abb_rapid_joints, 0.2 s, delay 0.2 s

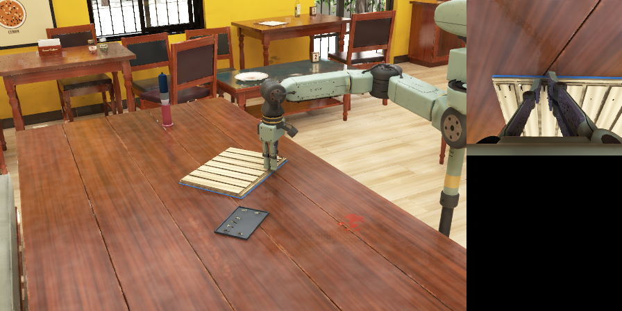R joints 99 95 -91 89 -88 89 -135, 550 -473 33, 0 -6 -100, 82 57 -4, 11. Torso joints 591. Base. Camera 1226 835 690, -35 -85 -39, -92 40 -5
MoveAbsJ [99.4,95.3,-91.3,89.3,-88.2,88.5,-134.8], vmax, fine, tool0;
g_MoveTo 11.4;
Set_torso [591.2];
Set_base [0.0,0.0,0.0];

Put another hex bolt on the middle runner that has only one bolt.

MoveAbsJ [97.3,96.4,-90.4,89.6,-87.2,89.5,-133.0], vmax, fine, tool0;
Set_base [0.0,-0.2,0.0];
